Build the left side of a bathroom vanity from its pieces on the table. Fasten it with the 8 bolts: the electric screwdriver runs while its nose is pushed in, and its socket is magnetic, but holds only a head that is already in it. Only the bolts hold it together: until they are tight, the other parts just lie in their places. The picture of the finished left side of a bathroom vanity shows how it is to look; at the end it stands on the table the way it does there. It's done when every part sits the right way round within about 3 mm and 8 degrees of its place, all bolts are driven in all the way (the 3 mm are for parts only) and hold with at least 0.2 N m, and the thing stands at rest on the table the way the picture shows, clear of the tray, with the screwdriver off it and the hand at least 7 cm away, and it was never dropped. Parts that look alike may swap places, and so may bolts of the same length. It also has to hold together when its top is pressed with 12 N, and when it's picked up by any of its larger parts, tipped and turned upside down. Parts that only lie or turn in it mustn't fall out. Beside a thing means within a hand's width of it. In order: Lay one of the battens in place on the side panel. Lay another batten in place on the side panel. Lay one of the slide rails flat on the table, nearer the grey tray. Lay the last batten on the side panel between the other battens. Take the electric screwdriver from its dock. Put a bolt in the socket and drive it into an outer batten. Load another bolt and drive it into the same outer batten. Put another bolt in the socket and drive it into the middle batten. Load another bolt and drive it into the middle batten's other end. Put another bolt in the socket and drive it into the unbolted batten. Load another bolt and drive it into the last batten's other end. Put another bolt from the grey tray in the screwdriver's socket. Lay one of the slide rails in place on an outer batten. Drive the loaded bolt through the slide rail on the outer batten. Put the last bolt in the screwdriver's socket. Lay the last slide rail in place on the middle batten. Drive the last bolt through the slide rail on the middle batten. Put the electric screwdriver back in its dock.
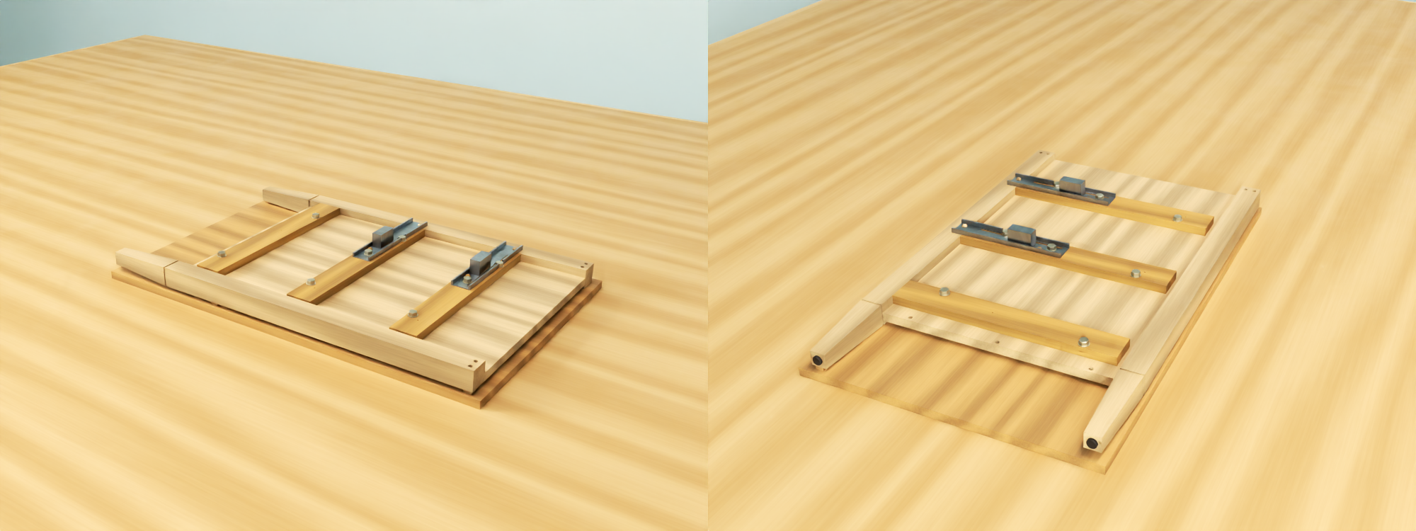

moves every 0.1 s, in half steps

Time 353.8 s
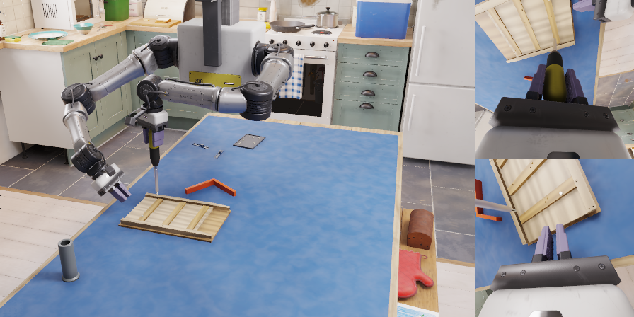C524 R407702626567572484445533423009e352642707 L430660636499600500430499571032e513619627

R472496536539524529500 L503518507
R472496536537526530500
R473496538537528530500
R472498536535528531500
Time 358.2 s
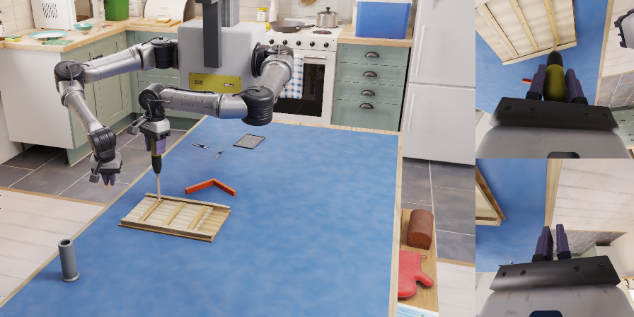C524 R389699651499597526400499501009e349621702 L431668638499600501430499571032e514623627

L500504500
L500504500
L500504500
hold
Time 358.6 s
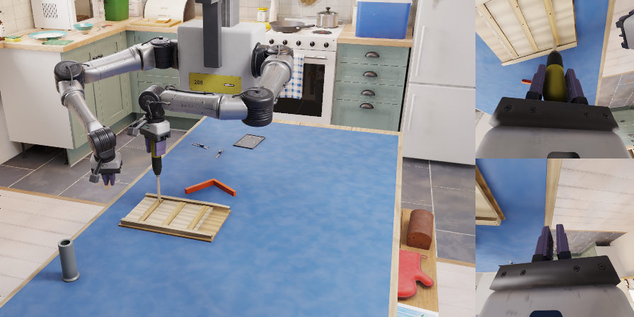C524 R389699651499597526400499501009e349621702 L431670638499600501430499571032e514623627

hold
hold
hold
hold
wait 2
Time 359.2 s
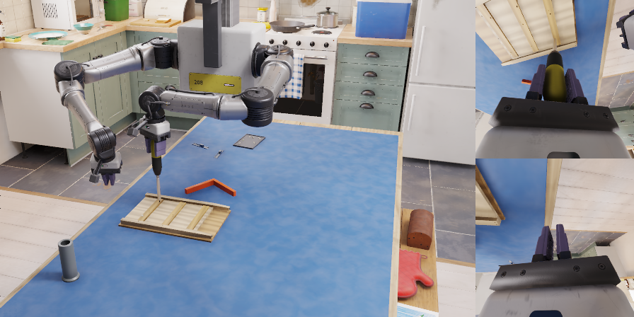C524 R389699651499597526400499501009e349621702 L431670638499600501430499571032e514623627

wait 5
L500500500
L500502500
L500506500
L500506500
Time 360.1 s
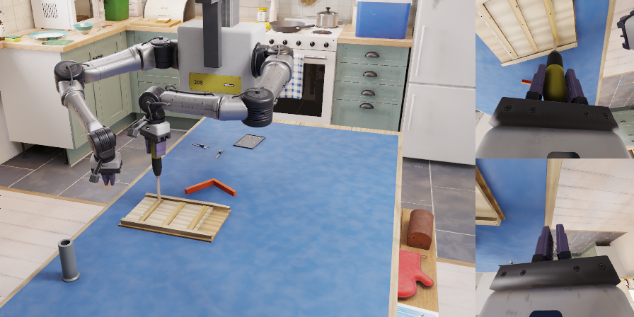C524 R389699651499597526400499501009e349621702 L431670638499600501430499571032e514624627

L500506500
L500510500
L500510500
L500508500
